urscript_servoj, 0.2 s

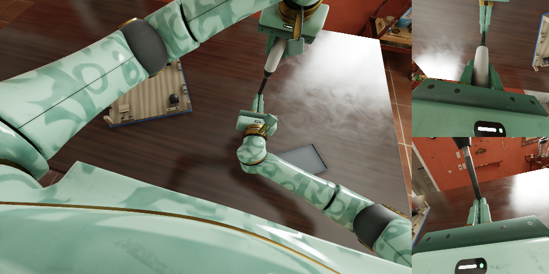R joints 38 19 -79 91 -39 -78 -57, 541 -39 852, 100 9 0, 9 -100 0, 3. L joints 80 -2 -59 79 97 -136 110, 555 -38 1021, 32 -3 -95, 9 100 0, 30. Torso joints 308. Base. Camera 137 18 1322, 42 13 -90, 29 -96 0
servoj([0.6671, 0.3373, -1.3806, 1.5869, -0.6756, -1.3689, -0.9926]) # right
rq_move(248) # right
servoj([1.3956, -0.0310, -1.0213, 1.3873, 1.6894, -2.3746, 1.9124]) # left
rq_move(186) # left
set_torso([0.308])
set_base([0.000, 0.000, 0.0000])

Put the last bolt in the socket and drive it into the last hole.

servoj([0.6676, 0.3377, -1.3805, 1.5891, -0.6818, -1.3709, -0.9901]) # right
rq_move(242) # right
servoj([1.3960, -0.0342, -1.0233, 1.3834, 1.6879, -2.3734, 1.9109]) # left
rq_move(255) # left
